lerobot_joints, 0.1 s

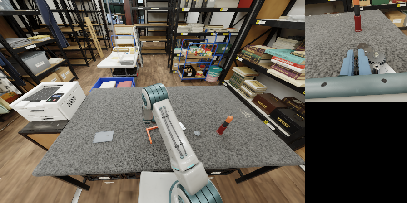R joints -29 52 -4 109 -62 82 -20, 498 -12 131, 5 -97 -23, -100 -5 1, 8. Torso joints 505. Base. Camera 8 153 765, 75 2 -66, 3 -100 0
{"j1.pos": -28.9, "j2.pos": 51.9, "j3.pos": -4.1, "j4.pos": 108.8, "j5.pos": -62.1, "j6.pos": 82.1, "j7.pos": -19.6, "grip.pos": 8, "t1.pos": 505.4, "forward.pos": 0.0, "left.pos": 0.0, "turn_left.pos": 0.0}

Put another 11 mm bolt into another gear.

{"j1.pos": -28.9, "j2.pos": 52.2, "j3.pos": -4.1, "j4.pos": 108.8, "j5.pos": -62.0, "j6.pos": 82.0, "j7.pos": -19.4, "grip.pos": 0, "t1.pos": 505.4, "forward.pos": 0.0, "left.pos": 0.0, "turn_left.pos": 0.0}
